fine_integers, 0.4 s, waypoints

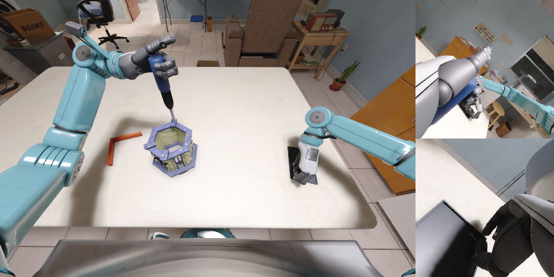R 357 -331 12, -6 9 -99, -96 26 8, 2, tips 18 34 107, 18 59 108, 6 43 74. L 457 91 350, -77 -63 -3, -63 77 1, 0, tips 67 -94 80, 22 -45 79, 5 -44 79. Base. Head 0 55. Camera 166 0 525, 57 0 -82, 0 -100 0
35711,-33107,1153,-19076,24863,1644,208,1776,3416,10672,1817,5937,10768,627,4311,7392,45670,9107,34985,5582,-15245,5208,0,6701,-9398,7982,2181,-4481,7939,495,-4377,7918,0,0,0,16,9615

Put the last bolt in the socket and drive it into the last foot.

35796,-33089,1111,-19082,24873,1654,164,1702,3458,10650,1796,5930,10766,619,4325,7347,45839,9097,34144,5574,-14899,5134,0,6435,-9557,7992,2191,-4447,7467,477,-4442,7427,1,-1,0,18,9613
